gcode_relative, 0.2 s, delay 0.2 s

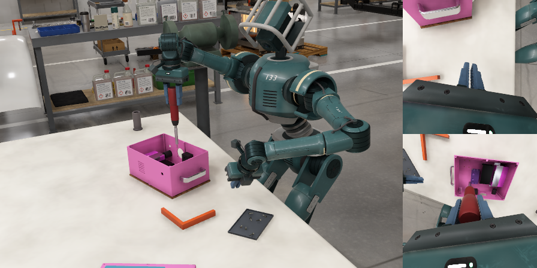R 498 -17 328, 0 1 -100, 49 -87 -1, 35. L 417 239 80, -5 -61 -79, -97 23 -11, 6. Base. Camera 1201 1392 833, -46 -80 -38, -86 51 -5

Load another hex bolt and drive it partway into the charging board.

T1 G91 G1 X15.5 Y-11.2 Z-19.6 A0.0 B0.0 C0.0 S0.3
T2 G91 G1 X7.3 Y37.4 Z-15.3 A11.7 B-1.5 C-2.6 S7.9
